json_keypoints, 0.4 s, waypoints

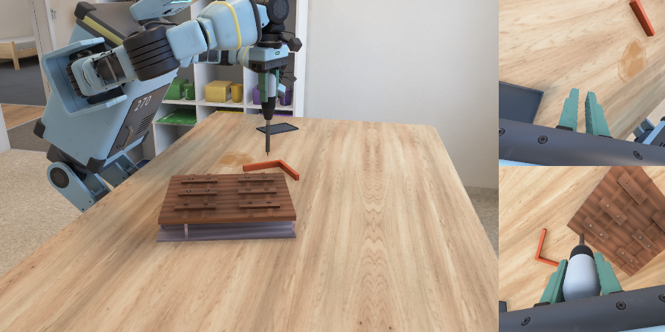R 552 -201 1042, 0 0 -100, -34 -94 0, 36. L 442 292 863, -4 -54 -84, -52 -71 48, 11. Base. Camera 779 -1251 1286, -24 89 -38, 97 25 -1
{"right": {"points": [552.6, -201.4, 1161.8, 561.7, -175.1, 1041.7, 542.7, -227.8, 1041.8]}, "left": {"points": [446.7, 356.4, 963.5, 433.6, 280.6, 870.1, 449.8, 302.9, 855.0]}, "base": [0.0, 0.0, 0.000]}

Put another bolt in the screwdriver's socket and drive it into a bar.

{"right": {"points": [577.8, -297.9, 1151.8, 581.2, -288.5, 1031.7, 574.0, -307.8, 1031.8]}, "left": {"points": [420.4, 400.2, 950.6, 417.0, 363.7, 835.3, 420.7, 393.9, 829.8]}, "base": [0.3, 0.4, 0.000]}
